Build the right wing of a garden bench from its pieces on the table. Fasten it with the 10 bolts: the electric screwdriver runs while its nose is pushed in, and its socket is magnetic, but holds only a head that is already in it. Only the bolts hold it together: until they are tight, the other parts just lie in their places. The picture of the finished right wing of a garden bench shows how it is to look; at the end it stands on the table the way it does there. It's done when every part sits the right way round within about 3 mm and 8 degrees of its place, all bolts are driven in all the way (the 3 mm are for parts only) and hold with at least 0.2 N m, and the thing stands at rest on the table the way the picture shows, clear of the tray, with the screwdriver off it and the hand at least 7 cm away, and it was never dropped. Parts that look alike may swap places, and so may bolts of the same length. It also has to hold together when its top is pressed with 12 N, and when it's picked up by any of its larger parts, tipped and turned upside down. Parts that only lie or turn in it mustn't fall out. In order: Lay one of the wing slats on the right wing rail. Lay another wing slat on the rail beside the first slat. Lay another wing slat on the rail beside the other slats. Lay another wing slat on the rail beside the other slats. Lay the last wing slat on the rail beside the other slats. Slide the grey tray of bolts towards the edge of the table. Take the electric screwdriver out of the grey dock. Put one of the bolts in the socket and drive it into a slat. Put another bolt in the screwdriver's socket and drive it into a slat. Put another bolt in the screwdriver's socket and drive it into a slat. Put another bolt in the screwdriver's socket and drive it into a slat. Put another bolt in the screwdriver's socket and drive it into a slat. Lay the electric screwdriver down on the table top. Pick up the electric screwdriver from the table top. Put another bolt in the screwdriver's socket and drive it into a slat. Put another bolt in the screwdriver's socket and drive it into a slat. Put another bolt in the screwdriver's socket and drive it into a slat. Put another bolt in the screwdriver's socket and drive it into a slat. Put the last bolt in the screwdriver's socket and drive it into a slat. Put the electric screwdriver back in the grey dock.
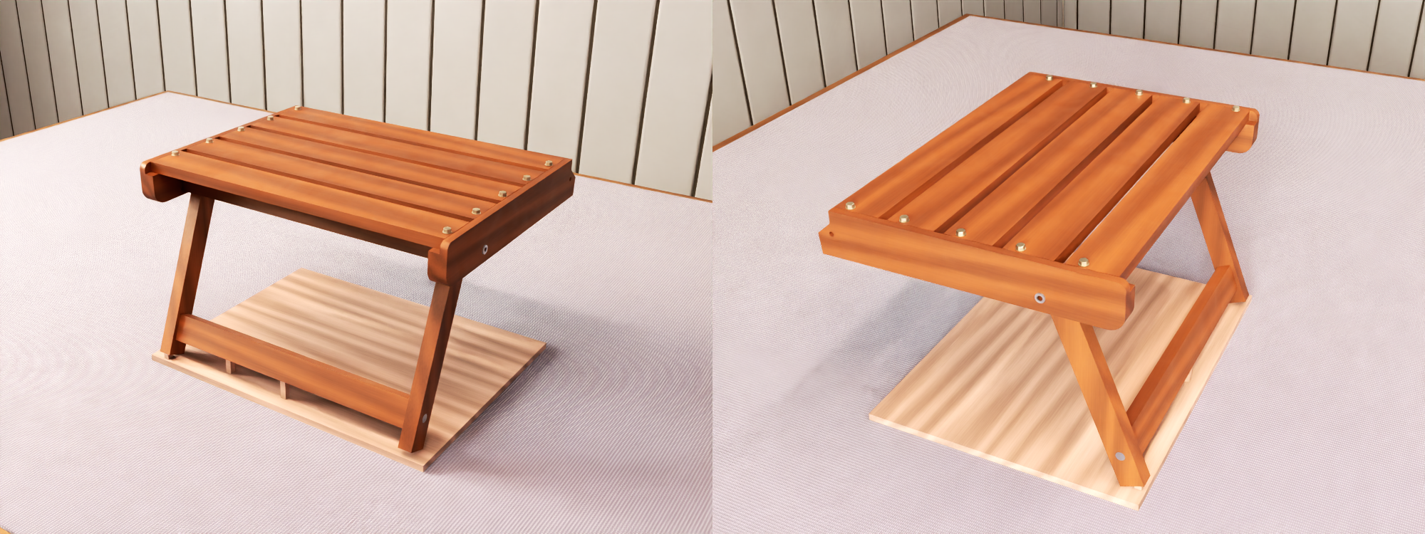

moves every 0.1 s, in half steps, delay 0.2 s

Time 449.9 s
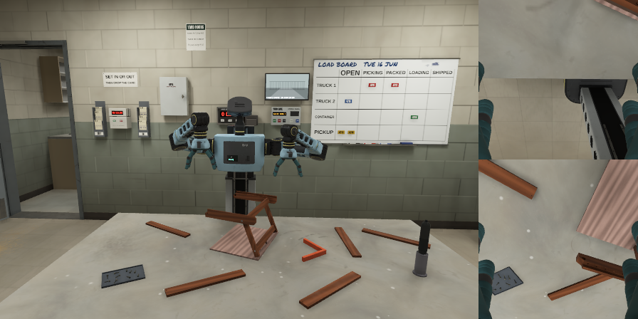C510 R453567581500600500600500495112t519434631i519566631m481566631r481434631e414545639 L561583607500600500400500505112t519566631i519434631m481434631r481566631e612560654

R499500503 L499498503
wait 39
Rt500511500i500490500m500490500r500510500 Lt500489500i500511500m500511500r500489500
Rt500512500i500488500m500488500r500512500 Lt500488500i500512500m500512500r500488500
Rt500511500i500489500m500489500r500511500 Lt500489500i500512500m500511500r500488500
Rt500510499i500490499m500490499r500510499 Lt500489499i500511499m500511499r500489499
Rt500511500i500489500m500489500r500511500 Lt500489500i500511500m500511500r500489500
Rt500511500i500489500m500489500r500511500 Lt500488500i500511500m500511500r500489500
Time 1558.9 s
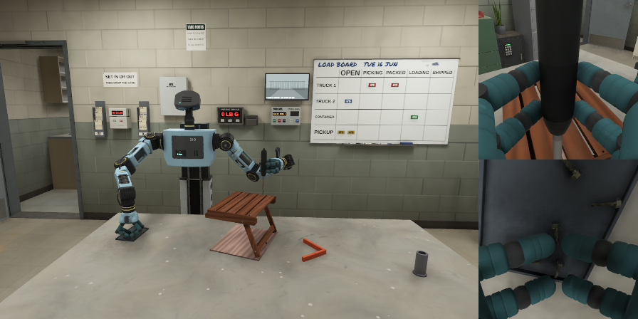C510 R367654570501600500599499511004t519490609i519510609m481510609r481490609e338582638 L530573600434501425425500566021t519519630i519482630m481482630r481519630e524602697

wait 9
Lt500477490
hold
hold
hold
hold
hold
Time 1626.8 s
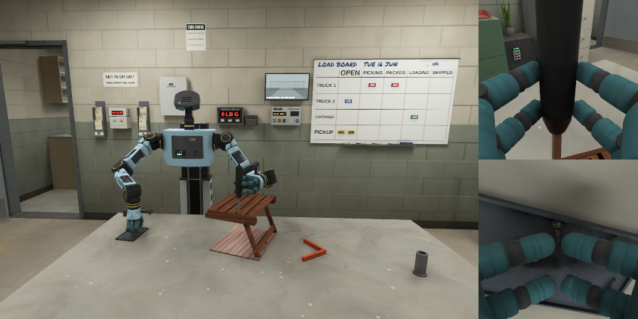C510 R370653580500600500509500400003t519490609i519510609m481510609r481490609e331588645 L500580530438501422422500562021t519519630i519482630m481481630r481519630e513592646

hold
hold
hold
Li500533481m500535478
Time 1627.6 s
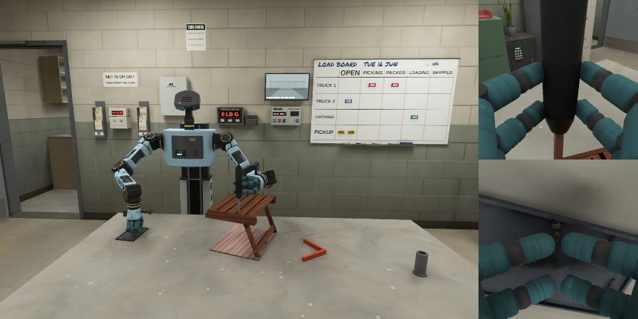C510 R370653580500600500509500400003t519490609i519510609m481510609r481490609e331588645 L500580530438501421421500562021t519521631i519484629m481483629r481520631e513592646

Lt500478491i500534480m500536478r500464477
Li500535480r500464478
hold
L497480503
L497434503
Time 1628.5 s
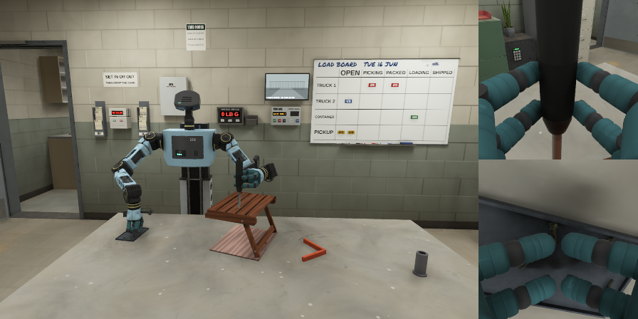C510 R370653579500600500509500400003t519490609i519510609m481510609r481490609e331588645 L500570530438502422422500562021t519519630i519482630m481481630r481519630e516589646

hold
hold
hold
hold
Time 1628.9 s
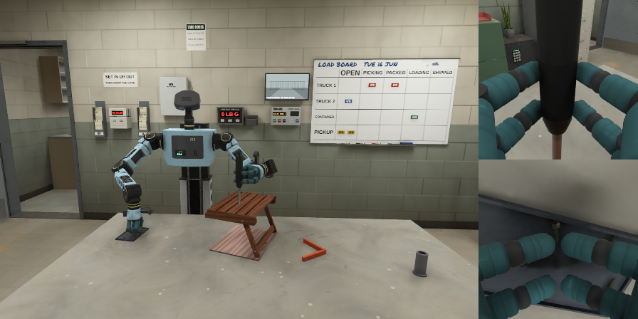C510 R370654580500600500509500400003t519490609i519510609m481510609r481490609e331588645 L500569530438501422422499562021t519519630i519482630m481481630r481519630e516588646

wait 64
Li499535479
hold
hold
hold
hold
hold
hold
hold
hold
hold
Li499535479
Li499535479
Li499535479
Li499535479
Li499535479
R497504503 Li499535479
R497508503 Li499535479
R497514503 Li499535479
R497514503 Li499535479r499464479
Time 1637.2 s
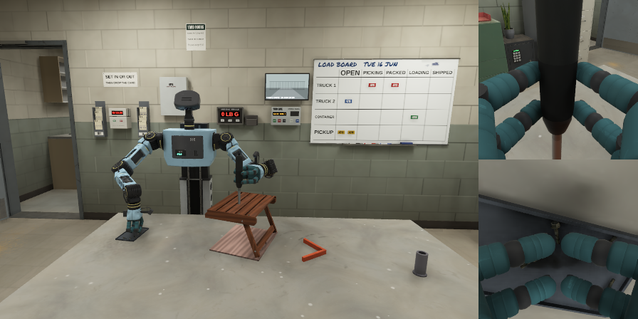C510 R370654580500600500509500400003t519490609i519510609m481510609r481490609e331588646 L500569530438501422422499562021t519519630i519482630m481481630r481519630e516588646

R498512505 Li499535479r499464479
R500510504 Li499535479
Li499535479
R499504503 Li499535479
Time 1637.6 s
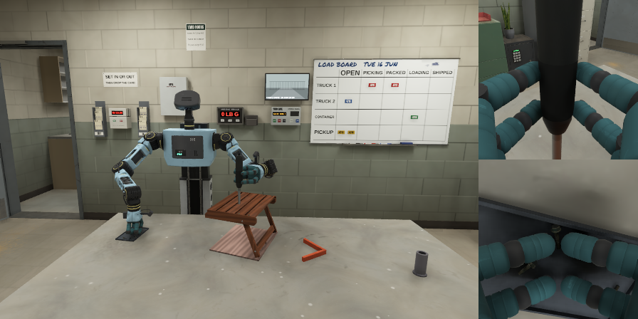C510 R370656580500600500509500400003t519490609i519510609m481510609r481490609e332589646 L500569530438501422422499562021t519519630i519482630m481481630r481519630e516588646

Li499535479
Rt500499501 Li499535479
Rt500503501i500497501m500497501r500503501 Li499535479
Rt500505501i500495501m500496501r500504501 Li499535479r499464479
Rm500495500r500504500 Li499535479m499537478r499464479
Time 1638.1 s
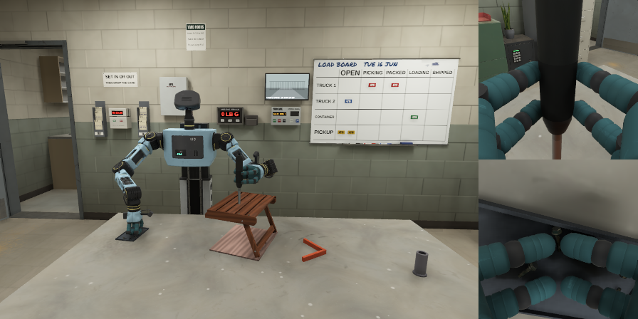C510 R370656580500600500509500400002t519491609i519509609m481509609r481491609e332589646 L500569530438501422422499562021t519519630i519482630m481481630r481519630e516588646

Rt500501499i500498499m500498499r500502499 Li499535479m499537478r499464479
Rt500501498i500497497m500496497r500504497 Li499535479r499464479
Rt500503498i500496497m500495497r500505497 Li499535479r499464479
Rt500503499 Li499535479r499464479
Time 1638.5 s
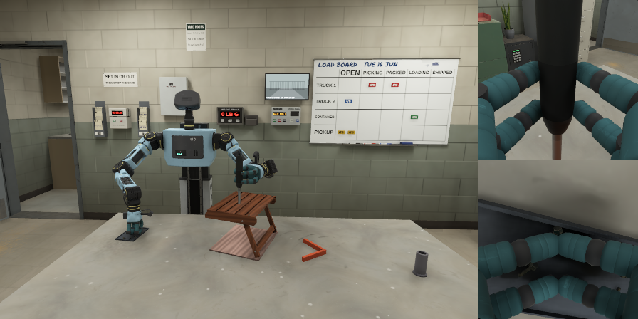C510 R370657580500600500509500400000t519494608i519506609m481506609r481494609e332589646 L500569530438501422422499562021t519519630i519482630m481481630r481519630e516588646

Ri500497499 Li499535479r499464479
Li499535479r499464479
Li499535479r499464479
Li499535479m499537478r499464479
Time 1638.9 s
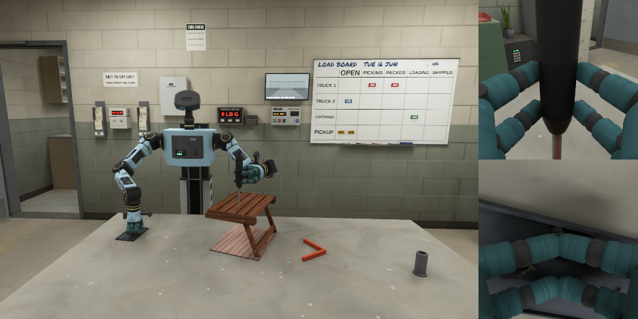C510 R370656580500600500509500400000t519495608i519505608m481506609r481494609e332589646 L500569530438501422422499562021t519519630i519482630m481481630r481519630e516588646

Li499535479m499537478r499464479
Ri500496498 Li499535479m499537478r499464479
R499502503 Li499535479m499537478r499464479
R499498503 Li499535479m499537478r499464479
R499496503 Li499535479m499537478r499464479
R499492503 Li499535479m499537478r499464479
R499490503r500505497 Li499535479m499537478r499464479
R499488503t500502498i500496497m500495496 Li499535479m499537478r499464479
R499488503t500503498i500495496m500494496r500506496 Li499535479m499537478r499464479
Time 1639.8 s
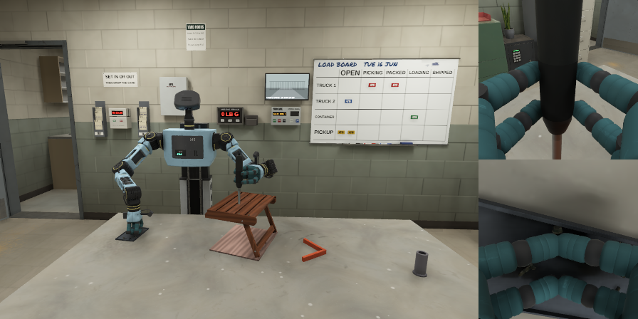C510 R370656580500600500509500400000t519495609i519505608m481506609r481494609e331589646 L500569530438501422422499562021t519519630i519482630m481481630r481519630e516588646

Ri500494496r500507496 Li499535479m499537478r499464479
Rt500504497m500493495r500507495 Li499535479m499537478r499464479
Ri500494495r500508495 Li499535479m499537478r499464479
Rr500507495 Li499535479m499537478r499464479
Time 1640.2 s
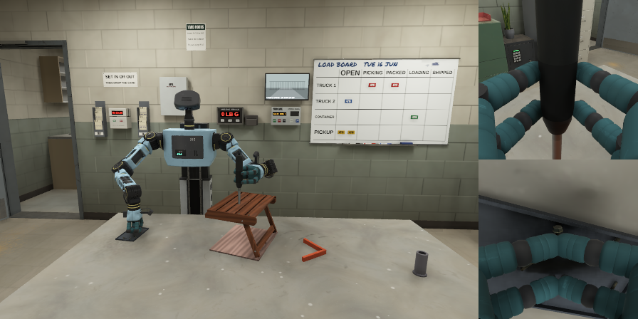C510 R370654580500600500509500400000t519495609i519505609m481506609r481494609e331589646 L500569530438501422422499562021t519519630i519482630m481481630r481519630e516588646

Li499535479m499537478r499464479
Li499535479m499537478r499464479
Li499535479m499537478r499464479
Li499535479m499537478r499464479
Li499535479m499537478r499464479
Li499535479m499537478r499464479
Li499535479m499537478r499464479
Li499535479m499537478r499464479
Li499535479m499537478r499464479
Li499535479m499537478r499464479
Li499535479m499537478r499464479
Li499535479m499537478r499464479
Li499535479m499537478r499464479
Li499535479m499537478r499464479
Li499535479m499537478r499464479
Li499535479m499537478r499464479
Li499535479m499537478r499464479
Li499535479m499537478r499464479
Li499535479m499537478r499464479
Li499535479m499537478r499464479
Li499535479m499537478r499464479
Li499535479m499537478r499464479
Li499535479m499537478r499464479
Li499535479m499537478r499464479
Li499535479m499537478r499464479
Li499535479m499537478r499464479
Li499535479m499537478r499464479
Li499535479m499537478r499464479
Li499535479m499537478r499464479
Li499535479m499537478r499464479
Li499535479m499537478r499464479
Li499535479m499537478r499464479
Li499535479m499537478r499464479
Li499535479m499537478r499464479
R499496503 L493496505i499535479m499537478r499464479
R497492503 L483496507503502501500i499535479m499537478r499464479
R497482503 L468496511508502503500i499535479m499537478r499464479
R499472503 L446496516514504507500i499535479m499537478r499464479
R500464504500504500500 L425496523522504510500i499535479m499537478r499464479
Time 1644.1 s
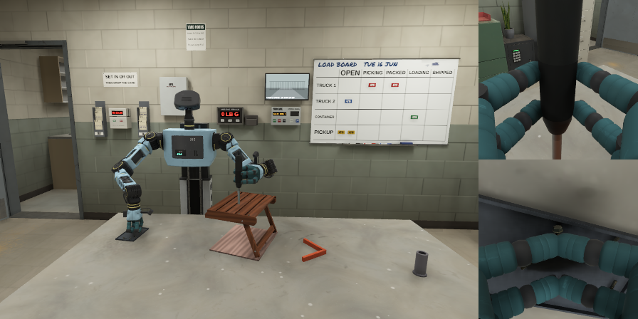C510 R370654580500600500509500400000t519495608i519505608m481506609r481495609e331588646 L498569531438502422422499562021t519519630i519482630m481481630r481519630e516589646

R499462509500510500500e488486496 L404496529528506514500i499535479m499537478r499464479
R497464514500518500500 L391496535532506515500i499535479m499537478r499464479
R496472521502528499500 L383496536535506516500i499535479m499537478r499464479
R498480527502536499500 L382494534535506516500i499535479m499537478r499464479
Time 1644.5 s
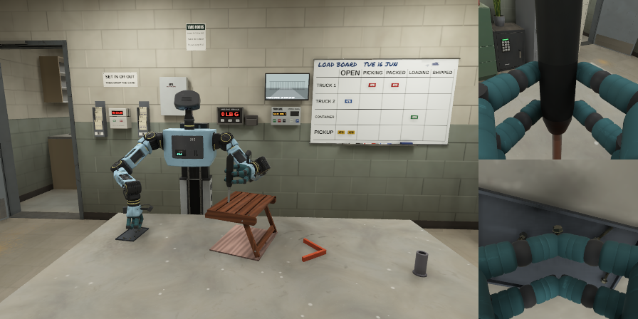C510 R370648580500600499506499400000t519495608i519505608m481506609r481495609e328586646 L485569534435508424424485563021t519519630i519482630m481481630r481519630e517591648

R498488531502542499500 L380494535536506518500i499535479m499537478r499464479
R499490533500544500500 L382494534536504518500i499535479m499537478r499464479
R499492533500546500500 L385500535535504516500i499535479m499537478r499464479
R497492534500546500500 L389510535537502515500i499535479m499537478r499464479
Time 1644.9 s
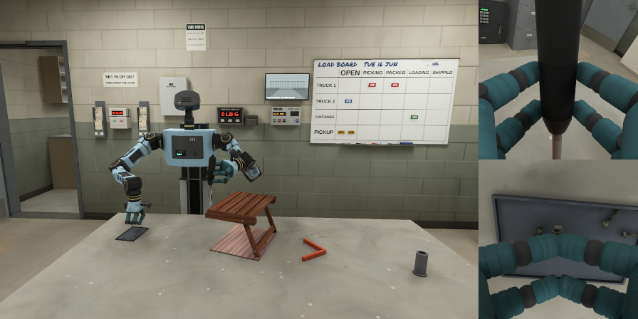C510 R370645585500600500484500401000t519495608i519505608m481506609r481495609e325587648 L465569539432517429428465560021t519519630i519482630m481481630r481519630e516591647

R499492533500546500500 L396526532537502515500i499535479m499537478r499464479
R499492533500546500500 L404546529536500513500i499535479m499537478r499464479
R499490533500548500500 L413566525538500512500i499535479m499537478r499464479e468516490
R499490535502548499500 L419580525538500512500i499535479m499537478r499465479
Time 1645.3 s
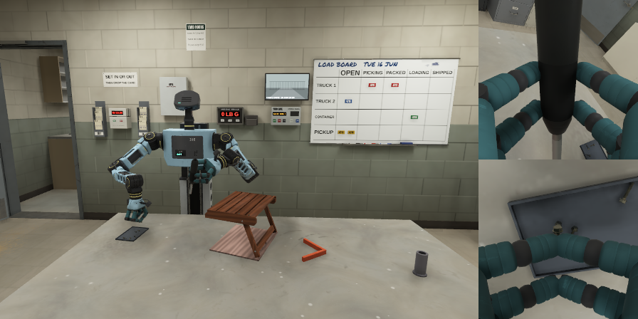C510 R369643590500600500458500409000t519495608i519505608m481506609r481495609e322589652 L446572544429526434433446551021t519519630i519482630m481481630r481519630e511592644

R499490535500548500500 L421586524538498512500i499535479m499537478r499465479
R499492533500546500500 L424588525538498512500i499535479m499537478r499464479
R499492533500546500500e489502515 L424588525539496510500i499535479m499537478r499464479
R500492530502544499500 L424590525539496510500i499535479m499537478r499465479
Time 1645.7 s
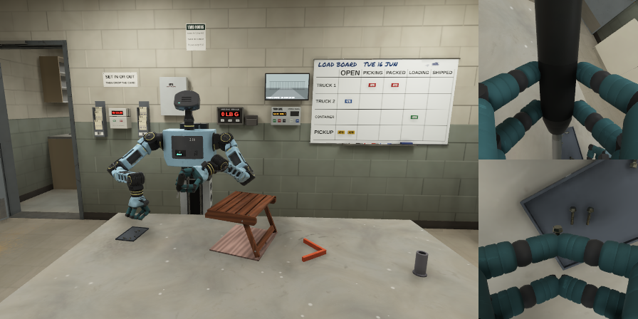C510 R369642595500600500437500423000t519495608i519505608m481506609r481495609e321590655 L434584548428533439437433538021t519519630i519482630m481482630r481519630e506595644

R501492528502542499500 L424590525539496510500i499535479m499537478r499465479
R504494520500538500500 L426590525539494510500i499535479m499537478r499465479
R506494510501530502500 L425592523538494508500i499535479m499537478r499465479
R507496501501520502500 L427592522537492506500i499535479m499537478r499465479
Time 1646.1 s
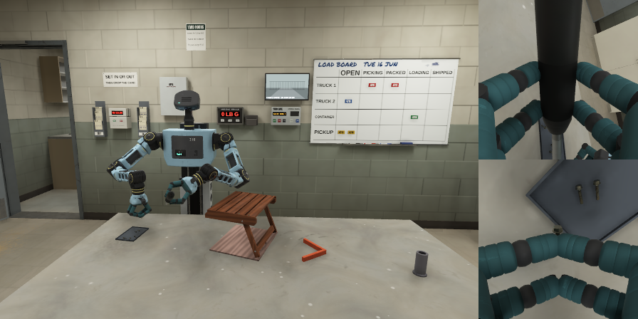C510 R369641600500600500417500445000t519495608i519505608m481506609r481495609e318591658 L419602552426543448442421518021t519519630i519482630m481482630r481519630e496600644

R508496494 L425592523537492506500i499535479m499537478r499465479
R506498493500504500500 L426588525537490506500i499535479m499537478r499465479
L426586526537492506500i499535479m499537478r499465479
R503498501 L432578529532492504500i499535479m499537478r499465479e444502495
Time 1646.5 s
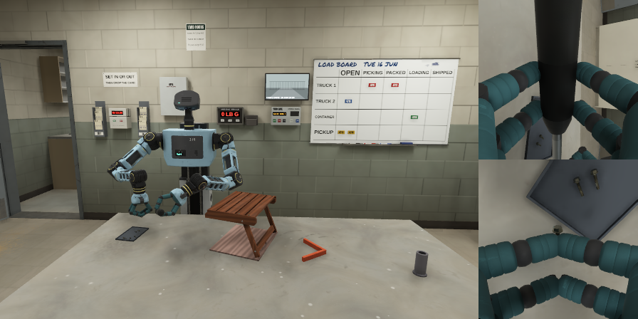C510 R370640600500600500411500454000t519495608i519505608m481506609r481495609e320592657 L405619555426550455445416496021t519519630i519482630m481482630r481519630e485603644

L441568531528494504500i499535479m499537478r499465479
L451554533520494502500i499536479m499537478r499465479
L464536534513496501500i499536479m499537478r499465479
L474522532i499536479m499537478r499465479
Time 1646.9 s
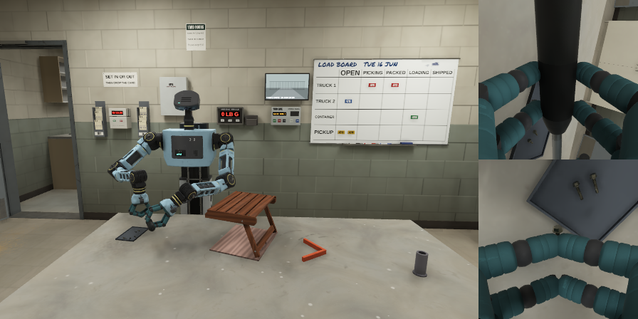C510 R370640600500600500411500455000t519495608i519505608m481506609r481495609e320592657 L394633560426556462448417478021t519519630i519482630m481482630r481519630e477604645

L485510526i499535479m499537478r499465479
L492504518i499535479m499537478r499465479
Li499536479m499537478r499465479
Li499536479m499537478r499465479
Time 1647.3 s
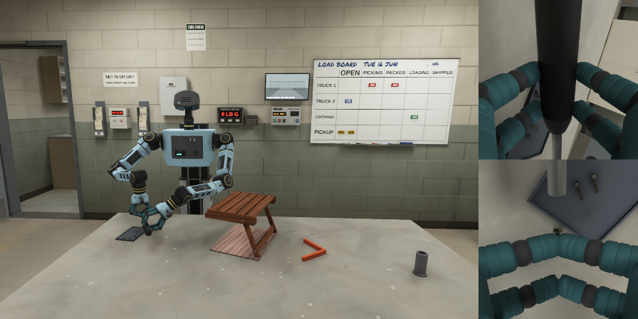C510 R370640600500600500411500455000t519495608i519505608m481506609r481495609e320592657 L389637565427558464449418474021t519519630i519482630m481482630r481519630e475605647

Li499536479m499537478r499465479
Li499535479m499537478r499465479
Li499535479m499537478r499465479
Li499536479m499537478r499465479
Li499536479m499537478r499465479
Lr499465479
Lr499465479
Lr499465479
Lr499465479
Lr499465479
Lr499465479
Lr499465479
Lr499465479
Lr499465479
Lr499465479
Li499536478r499465479
Li499536478r499465479
Lr499465479
Lr499465479
Lr499465479
Lr499465479
Lr499465479
Lr499465479
Li499536478m499537477r499465479
Li499536478m499537477r499465479
Li499536478r499465479
Li499536478r499465479
Li499536478r499465479
Li499536478r499465479
Li499536478r499465479
Li499536478r499465479
R503498501t500505496i500492493m500491493r500509493 Li499536478r499465479
R502498499 Li499536478r499465479
R503498497 Li499536478r499465479
R504498494 Li499536478r499465479
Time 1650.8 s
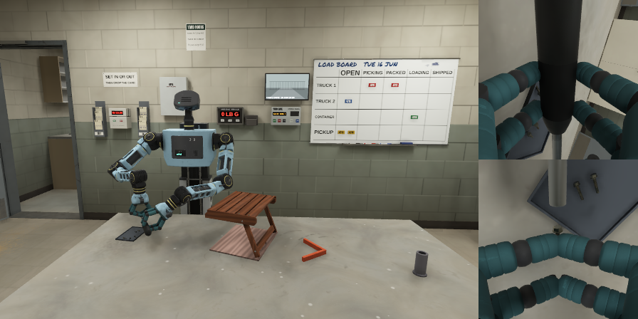C510 R370640599500600500411500455000t519495608i519504608m481506609r481495609e320592657 L389637565427558464449418474021t519519630i519482630m481482630r481519630e475606647

R505498491 Li499536478r499465479
R507498491 Li499536478r499465479
R507498491 Li499536478r499465479
R506498493 Li499536478r499465479
